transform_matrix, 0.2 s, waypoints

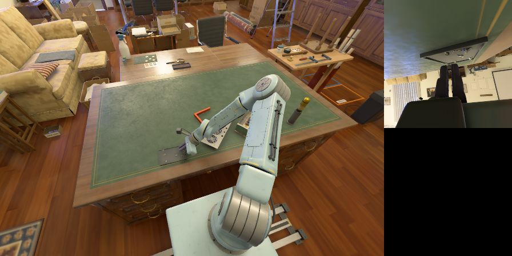R 482 75 797, 11 70 -70, -99 16 1, 6. Base. Camera 14 161 1523, 62 -20 -76, -30 -95 0
matrix: -0.117 -0.987 0.108 0.482 -0.692 0.159 0.704 0.075 -0.713 0.008 -0.702 0.797; gripper: 0.006
base: 0.000 0.000 0.000

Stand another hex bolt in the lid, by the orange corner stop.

matrix: -0.311 -0.937 0.157 0.556 -0.823 0.348 0.448 0.026 -0.475 0.011 -0.880 0.804; gripper: 0.000
